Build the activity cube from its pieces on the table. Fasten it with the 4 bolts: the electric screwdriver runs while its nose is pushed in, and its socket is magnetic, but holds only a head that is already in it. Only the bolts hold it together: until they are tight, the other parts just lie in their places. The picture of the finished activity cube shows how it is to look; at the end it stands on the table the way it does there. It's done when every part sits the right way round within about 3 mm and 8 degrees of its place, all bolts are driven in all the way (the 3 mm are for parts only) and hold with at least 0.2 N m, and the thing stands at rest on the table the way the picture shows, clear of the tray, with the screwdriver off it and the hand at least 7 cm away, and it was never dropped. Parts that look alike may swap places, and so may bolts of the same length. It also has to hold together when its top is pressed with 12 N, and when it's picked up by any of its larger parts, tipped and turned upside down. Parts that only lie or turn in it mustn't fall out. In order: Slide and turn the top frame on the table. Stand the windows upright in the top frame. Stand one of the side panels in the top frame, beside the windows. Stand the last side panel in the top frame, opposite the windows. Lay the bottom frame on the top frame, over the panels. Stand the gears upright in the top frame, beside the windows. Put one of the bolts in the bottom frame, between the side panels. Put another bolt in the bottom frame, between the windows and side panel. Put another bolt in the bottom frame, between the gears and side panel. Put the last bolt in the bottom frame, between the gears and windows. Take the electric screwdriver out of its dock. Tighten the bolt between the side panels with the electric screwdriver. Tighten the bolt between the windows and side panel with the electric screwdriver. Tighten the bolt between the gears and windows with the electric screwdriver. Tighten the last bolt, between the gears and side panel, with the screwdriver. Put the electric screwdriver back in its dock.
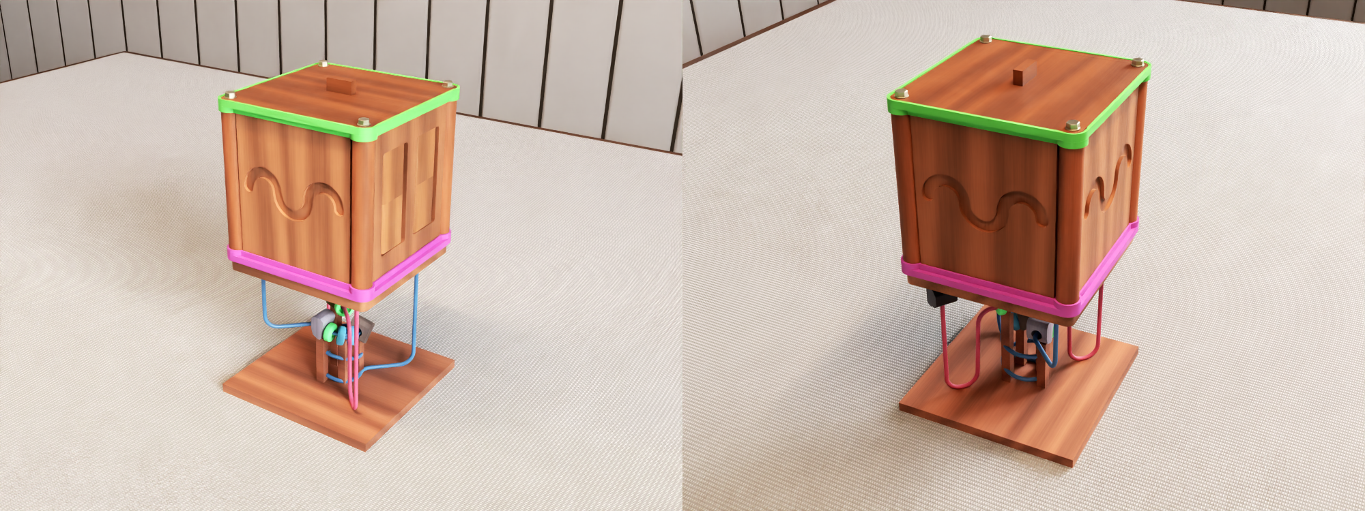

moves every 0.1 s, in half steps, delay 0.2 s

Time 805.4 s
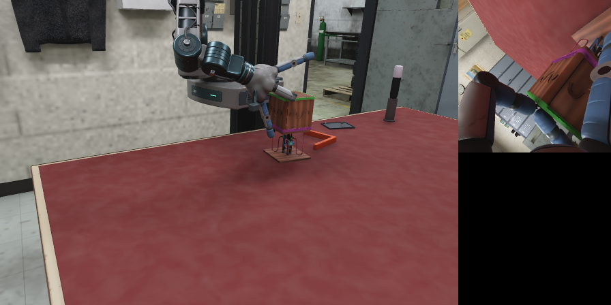C521 R554554504587543526471500596004t500489627i624500638m500512627r376500638e477486529

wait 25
R499498502
R499496502
R500492500
R500490500500500503500
R500492500496500512500t500498500m500501500
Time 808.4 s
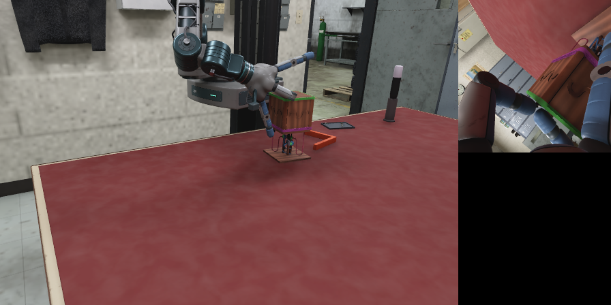C521 R554553504587543526472500596004t500489627i624500638m500512627r376500638e477486529

R500496500493500524500
R500496497489500534500
R500496497488500538500
R500498497489500536500
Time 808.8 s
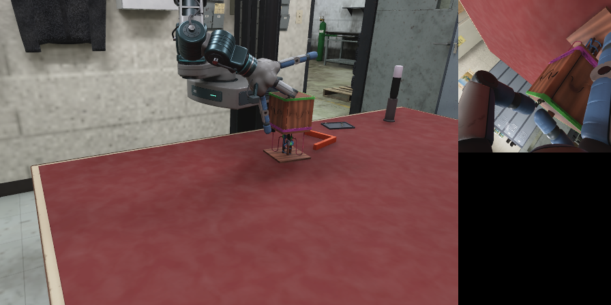C521 R554552504581554524472499596006t500487627i624500638m500512627r376500638e478481532

R498498499491500530500
R498498499493500520500
hold
R500500500
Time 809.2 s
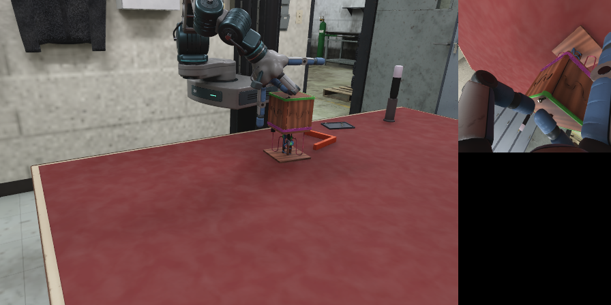C521 R554552504567571520472499596006t500487627i624500638m500513627r376500638e483472540

hold
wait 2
R500496500498500506500
R499490502496500512500t500501500m500499500
R502484504493500520500i499500501m500498499r501500501
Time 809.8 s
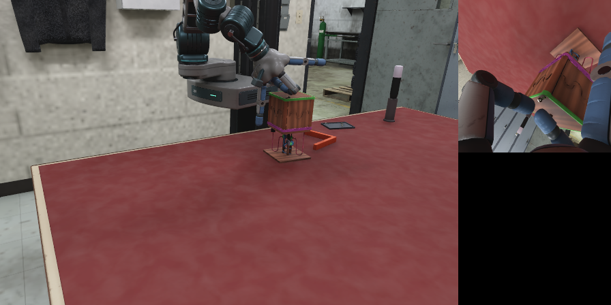C521 R553552504564574519472500596006t500487627i624500638m500513627r376500638e484471541

R502480504491500530500t500502498i497500503m500496497r504500504
R504478505488498538500t500500501i500500499m500500501r500500499
R505480506486498544500t500500501i501500499m500501501
R504488505485500546500
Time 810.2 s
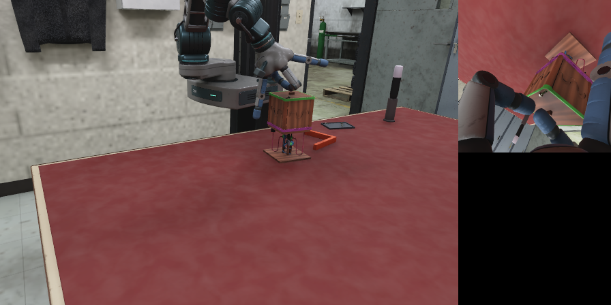C521 R553550504553583516472500596003t500488626i623500639m500511626r377500639e487467546

R504496505485500546500
R505504506486500544500
R507508505487500540500
R504510505490500532500
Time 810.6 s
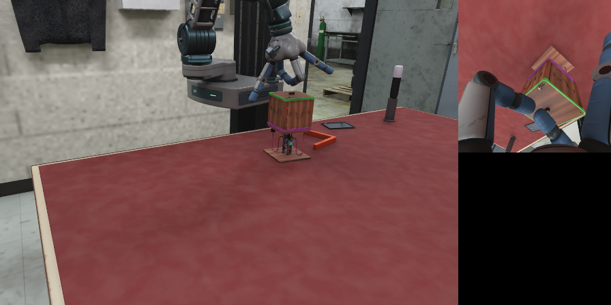C521 R553547505528596508472500596004t500488627i624500638m500511627r376500638e496462553

R502510504492500521500
R500506503495500511500
hold
hold
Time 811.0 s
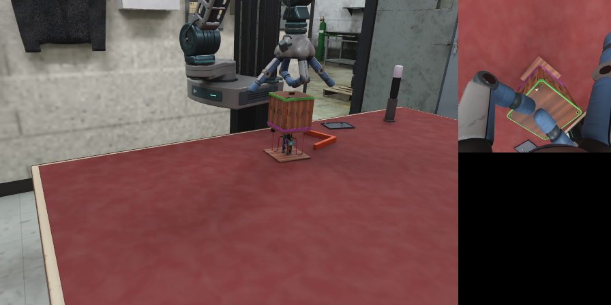C521 R553549505502600501472500596004t500488627i624500638m500512627r376500638e505463556

hold
hold
hold
hold
